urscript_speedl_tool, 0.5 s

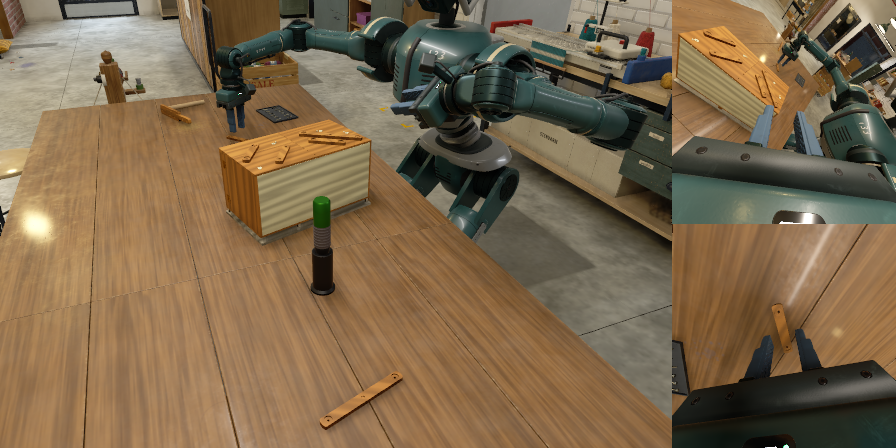R -308 564 1475, 1 100 0, -47 0 -88, 32. L 130 304 924, -56 34 75, 59 -47 66, 30. Base. Camera 1373, 0 53 85, 100 0 0

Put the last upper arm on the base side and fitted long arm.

speedl(in_tool([-0.008, -0.003, 0.007, 0.00, 0.00, 0.00]), a=5) # right
rq_move(181) # right
speedl(in_tool([0.000, 0.000, 0.000, 0.00, 0.00, 0.00]), a=5) # left
rq_move(186) # left
set_base([0.000, 0.000, 0.000])
